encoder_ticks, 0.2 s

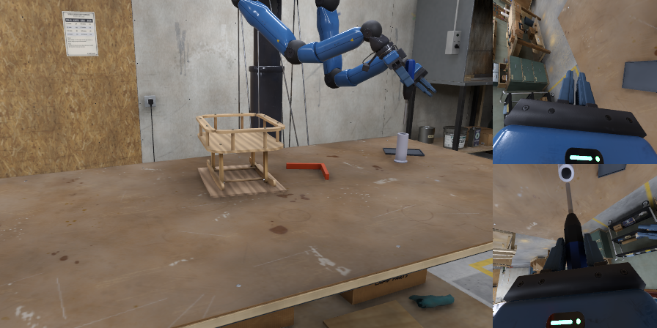R joints -26 44 66 16 -74 -24, 704 146 294, 40 48 -78, -77 64 0, 36. L joints 15 5 110 0 -59 113, 619 356 242, 79 21 -57, -41 -51 -76, 10. Torso joints 724. Base. Camera 1851 -1002 406, -88 40 -26, 41 91 0
1757,2552,2795,2227,1206,1773,36,2216,2103,3302,2049,1375,3332,10,724,0,0,2048

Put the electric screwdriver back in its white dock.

1757,2550,2801,2228,1203,1773,0,2215,2102,3303,2048,1374,3333,10,724,0,0,2048
